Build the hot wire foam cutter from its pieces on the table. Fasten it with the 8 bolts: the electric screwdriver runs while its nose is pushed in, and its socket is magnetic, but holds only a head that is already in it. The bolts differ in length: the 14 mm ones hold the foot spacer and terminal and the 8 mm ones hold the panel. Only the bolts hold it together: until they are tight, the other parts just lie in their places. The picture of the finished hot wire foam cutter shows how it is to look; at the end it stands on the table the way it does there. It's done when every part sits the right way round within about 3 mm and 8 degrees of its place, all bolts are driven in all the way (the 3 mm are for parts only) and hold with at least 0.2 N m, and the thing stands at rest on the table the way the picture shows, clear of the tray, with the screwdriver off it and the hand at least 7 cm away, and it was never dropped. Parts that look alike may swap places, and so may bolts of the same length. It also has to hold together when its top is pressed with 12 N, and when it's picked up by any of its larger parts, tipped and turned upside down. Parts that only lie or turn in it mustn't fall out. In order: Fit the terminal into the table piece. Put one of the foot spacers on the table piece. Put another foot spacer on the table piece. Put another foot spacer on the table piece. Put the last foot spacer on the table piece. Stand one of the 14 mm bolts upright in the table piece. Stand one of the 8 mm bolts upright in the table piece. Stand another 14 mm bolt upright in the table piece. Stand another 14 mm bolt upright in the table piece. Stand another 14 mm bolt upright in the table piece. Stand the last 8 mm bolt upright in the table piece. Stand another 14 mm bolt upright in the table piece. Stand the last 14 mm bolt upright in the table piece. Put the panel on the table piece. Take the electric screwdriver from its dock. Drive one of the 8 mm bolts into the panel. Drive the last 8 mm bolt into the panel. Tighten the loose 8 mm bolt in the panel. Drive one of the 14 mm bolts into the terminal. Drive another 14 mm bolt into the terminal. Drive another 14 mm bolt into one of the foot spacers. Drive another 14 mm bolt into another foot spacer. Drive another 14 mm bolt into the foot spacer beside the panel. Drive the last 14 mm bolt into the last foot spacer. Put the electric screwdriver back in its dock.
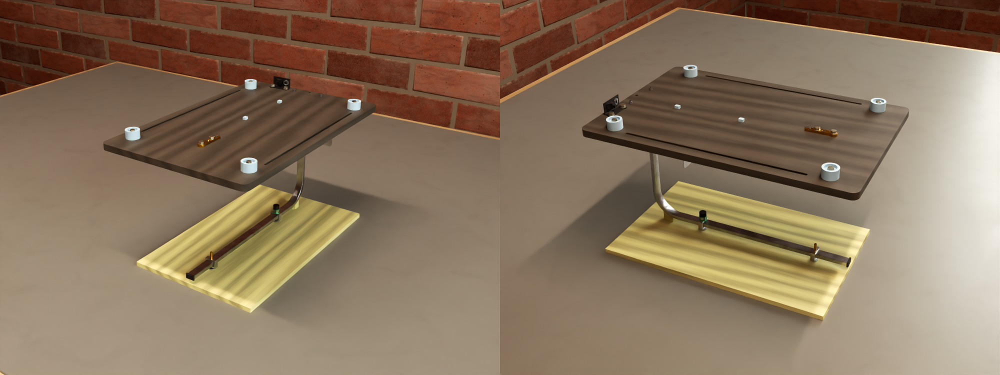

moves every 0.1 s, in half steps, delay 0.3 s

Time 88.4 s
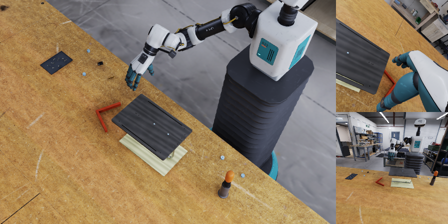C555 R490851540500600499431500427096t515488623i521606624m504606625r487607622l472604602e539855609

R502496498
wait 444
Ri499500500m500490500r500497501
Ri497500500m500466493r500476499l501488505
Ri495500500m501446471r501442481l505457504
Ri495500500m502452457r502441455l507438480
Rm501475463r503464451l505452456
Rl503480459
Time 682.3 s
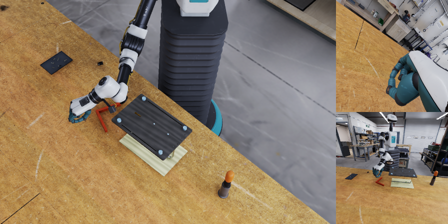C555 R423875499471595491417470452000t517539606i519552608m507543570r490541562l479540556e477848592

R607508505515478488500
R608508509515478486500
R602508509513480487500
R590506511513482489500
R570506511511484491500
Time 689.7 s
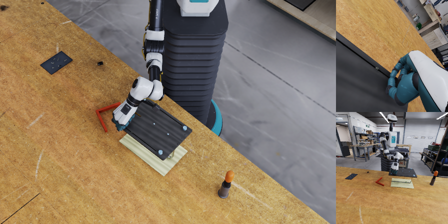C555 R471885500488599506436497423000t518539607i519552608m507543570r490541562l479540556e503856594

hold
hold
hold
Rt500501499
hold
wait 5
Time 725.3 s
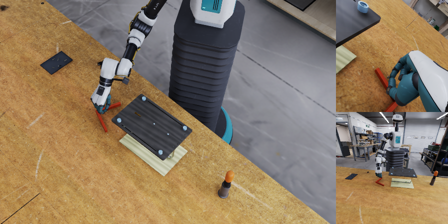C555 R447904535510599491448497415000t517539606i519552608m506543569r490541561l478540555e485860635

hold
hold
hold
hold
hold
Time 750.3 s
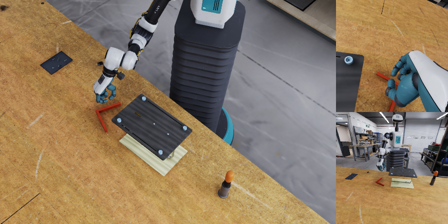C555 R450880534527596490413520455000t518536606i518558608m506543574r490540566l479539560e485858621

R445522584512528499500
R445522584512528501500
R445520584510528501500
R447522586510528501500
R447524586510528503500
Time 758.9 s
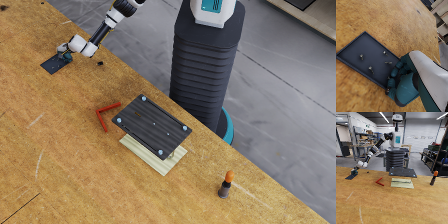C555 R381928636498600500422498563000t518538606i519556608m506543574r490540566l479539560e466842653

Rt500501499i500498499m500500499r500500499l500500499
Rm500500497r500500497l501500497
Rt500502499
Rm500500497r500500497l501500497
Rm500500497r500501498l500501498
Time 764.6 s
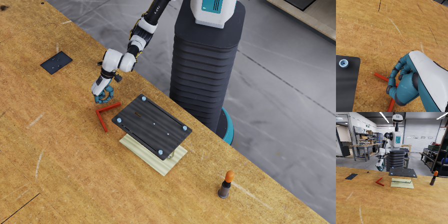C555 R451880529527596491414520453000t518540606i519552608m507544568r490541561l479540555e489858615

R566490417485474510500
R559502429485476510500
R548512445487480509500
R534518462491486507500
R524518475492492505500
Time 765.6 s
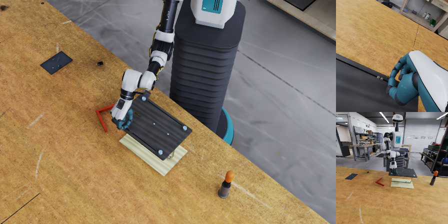C555 R474881497519596481435498424000t518540606i519552608m507544568r490541561l479540555e512858595

hold
hold
R502498502
hold
hold
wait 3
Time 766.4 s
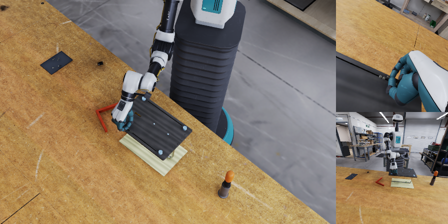C555 R474882497519596480435497424000t518540606i519552608m507544568r490541561l479540555e513858596

Rt501501500
hold
hold
hold
hold
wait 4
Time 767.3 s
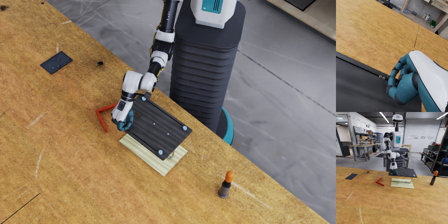C555 R474882497519596480435497424000t518540606i519552608m507544568r490541561l479540555e513858596

hold
hold
Rt500501499
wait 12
Ri500498499
hold
R502496502502498500500
hold
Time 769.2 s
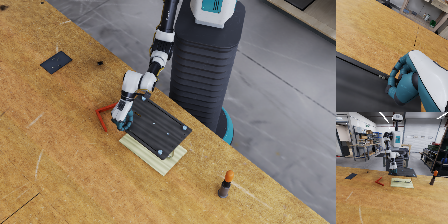C555 R474882497519596480435497424000t518540606i519552607m507544568r490541561l479540555e513858596

Rt499502500
R502500502
R504504502
R504506502t500501499
R502506502
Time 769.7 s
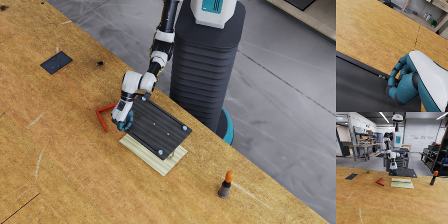C555 R474882497519596481436498423000t518540606i519552607m507544568r490541561l479540555e513858595

hold
R502500502
hold
hold
hold
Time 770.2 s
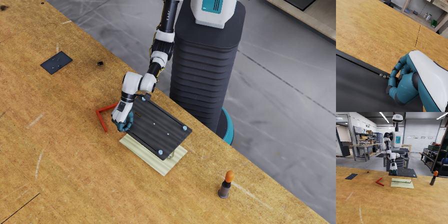C555 R474884497519596481436498423000t518540606i519552608m507544568r490541561l479540555e513858596

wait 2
R502498500
R500500500
hold
R502498502
R502498502
R502500502
R502500502
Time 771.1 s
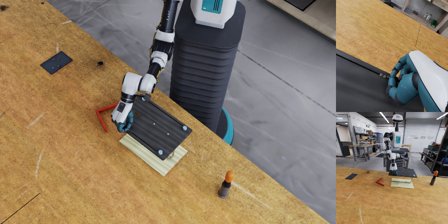C555 R474885497519596481436498423000t518540606i519552608m507544568r490541561l479540555e513858596

hold
hold
hold
R502496502
hold
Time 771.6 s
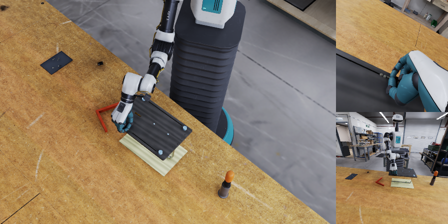C555 R474885497519596481436498423000t517540606i519552608m507544568r490541561l479540555e513858596

hold
hold
hold
hold
hold
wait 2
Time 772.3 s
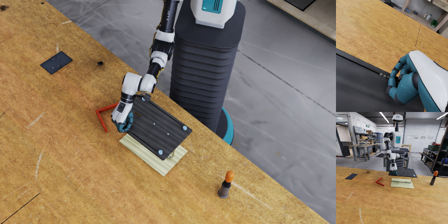C555 R474885497519596481436498423000t517540606i519552608m507544568r490541561l479540555e513858596

hold
hold
hold
hold
hold
hold
Rt501502500
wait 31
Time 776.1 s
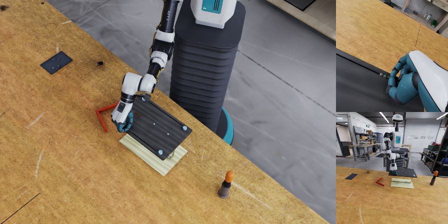C555 R474885497519596481436498423000t518540606i519552608m507544568r490541561l479540555e513858596

hold
R504498502
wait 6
Rt500501500i500499499
Rt500501500i500499500
Rt500498500i500502500
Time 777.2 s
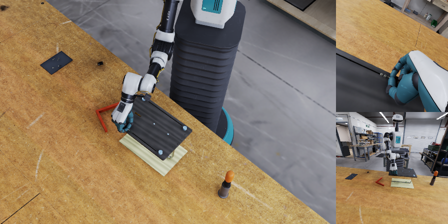C555 R474885497519596481436498423000t518540606i519552608m507544568r490541561l479540555e513858596

Rt500495500i499504500
R502496502t500494500i499505500
hold
R502496502
hold
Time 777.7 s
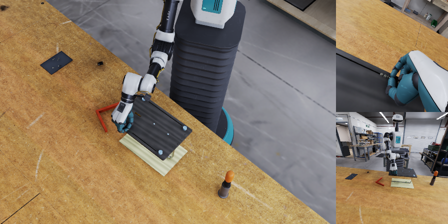C555 R474885497519596481436498423000t518538606i519555608m507544568r490541561l479540555e513858596

R502494502
R502492502
R502484502t500501501i500501500m500500501r500500501l500500501
R502478502m500500502r500500502l500500502
R500468502
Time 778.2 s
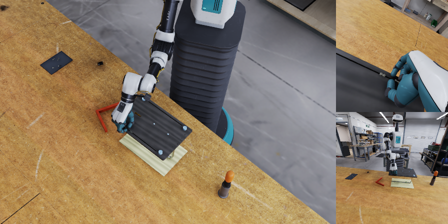C555 R474885497519596481436498423002t518534606i518558608m507544568r490541561l479540555e513858596

R497460506m500500502r500500502l500500502
R495462509m500500502r500500502
R497478506m500500502r500500502
Rt500499500m500500502l500500501
R502496502500500502500m499500502r500499501
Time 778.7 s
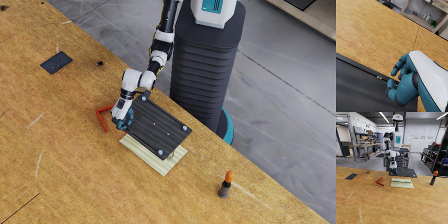C555 R474879498519596481436498423001t518535607i518559608m507544570r490541564l478540558e512858595

R502496502
Rm500500502l501499501
hold
hold
hold
hold
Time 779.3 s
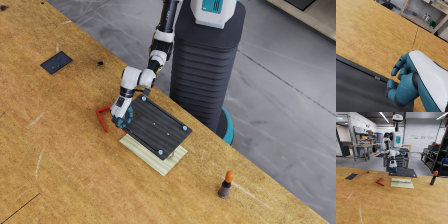C555 R473877498518597481436497423002t518535607i518559608m506544574r490540566l479539560e511858595

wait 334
R499484510502502498500t500501500i500499500
R493464525505506493500
R483458544509514489500
R473472565514520484500
R466490580518524480500
R465496584520526480500
R465502584520528480500
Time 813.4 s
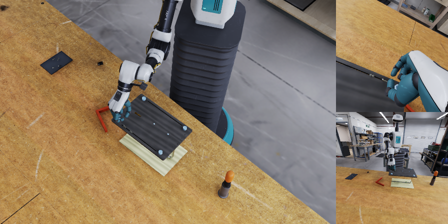C555 R471872504522596484431504428001t518535607i518558608m506544574r490540566l479539560e508857596

R464504582520528482500
R465508586520530484500
R467508586521530486500
R467512586521530486500
R466514582521530488500
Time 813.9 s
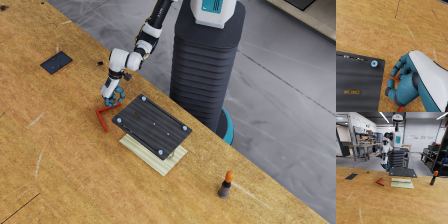C555 R462873525536593493419527448001t518535607i518558608m506544574r490540566l479539560e494858607

R464516582521530490500
R462516582521530490500
R463518584521532492500
R465520586521532494500
R467522586521532494500
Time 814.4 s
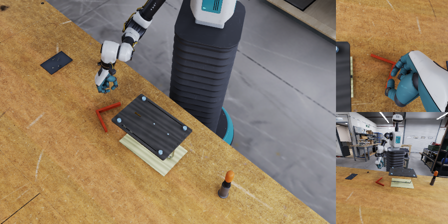C555 R453877547545589498413543477001t518535607i518558608m506544574r490540566l479539560e478854624

R467520586520532496500
R467520584520532498500
R468520582520532498500
R466524580522534500500
R464526580522532502500
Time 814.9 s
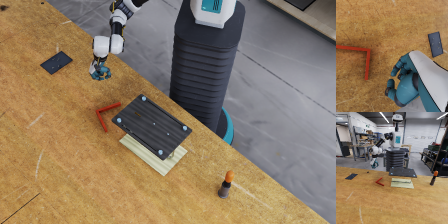C555 R444883569549587500414549511001t518535607i518558608m506544574r490540566l479539560e462840643

R464530578522532502500
R466530580521532504500
R468530580521532506500
R471528584521532508500
R471530584523532508500
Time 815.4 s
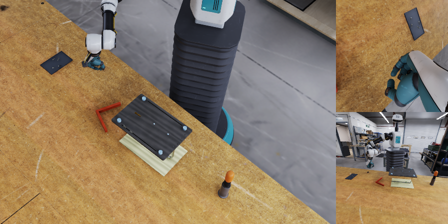C555 R435890589550587502422544543001t518535607i518558608m506544574r490540566l479539560e452821655

R468530582523530510500
R470532582521530510500
R468534582521530512500
R468536580522530514500
R470540580522528514500
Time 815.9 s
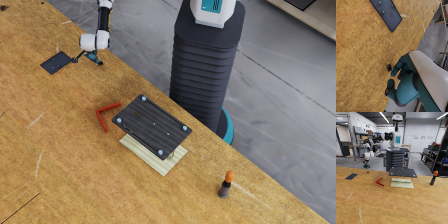C555 R427899610545589505435529570001t518535607i518558608m506544574r490540566l479539560e450813659

R474540573522526514500
R480536560517522512500
R485528546513516511500
R489522533511510507500
R494516523509506505500
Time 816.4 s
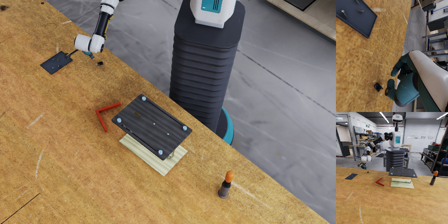C555 R418910630537592511453509588001t518535607i518558608m506544574r490540566l479539560e456825661

R499506508504504504500
hold
hold
R502496500
hold
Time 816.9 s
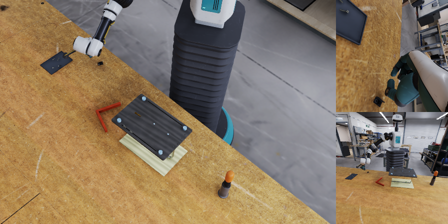C555 R416915637534593514460501592001t518535607i518558608m506544574r490540566l479539560e461833660

hold
B504506500
B510517500
B517530500
B523540499
B528548499
B530551500
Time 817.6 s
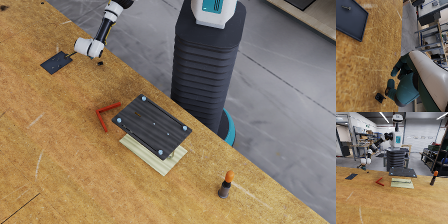C555 R419915634534593514460501592001t518535607i518558608m506544574r490540566l479539560e464833657

B530550500
R498500502 B527545499
B522537499
B515526500
B507512500
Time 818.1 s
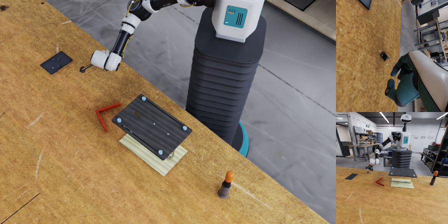C555 R442914612534593515460500592001t518535607i518558608m506544574r490540566l479539560e484833638

hold
hold
hold
hold
hold
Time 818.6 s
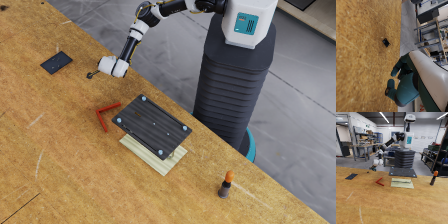C555 R449915605534593514460500592001t518535607i518558608m506544574r490540566l479539560e494833628

hold
hold
hold
hold
hold
